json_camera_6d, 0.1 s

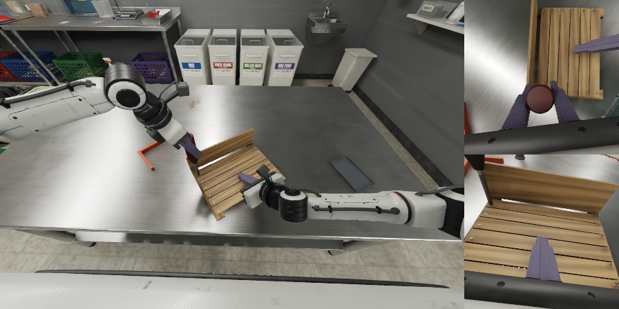R 36 85 595, -41 -13 90, 85 -41 33, 0. L -127 -15 508, 25 41 87, 67 57 -47, 37. Base. Head 2 51. Camera 550, 0 -63 -77
{"right": {"position": [0.036, 0.085, 0.595], "rotation": [-0.323, -0.905, -0.278, 0.853, -0.405, 0.328], "gripper": 0.000}, "left": {"position": [-0.127, -0.015, 0.508], "rotation": [0.696, -0.705, 0.134, 0.673, 0.575, -0.466], "gripper": 0.037}, "base": [0.000, 0.000, 0.000], "head": [0.029, 0.888]}

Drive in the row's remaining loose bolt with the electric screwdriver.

{"right": {"position": [0.037, 0.088, 0.599], "rotation": [-0.326, -0.907, -0.265, 0.855, -0.403, 0.328], "gripper": 0.000}, "left": {"position": [-0.127, -0.010, 0.514], "rotation": [0.696, -0.706, 0.134, 0.672, 0.574, -0.468], "gripper": 0.020}, "base": [0.000, 0.000, 0.000], "head": [0.031, 0.888]}
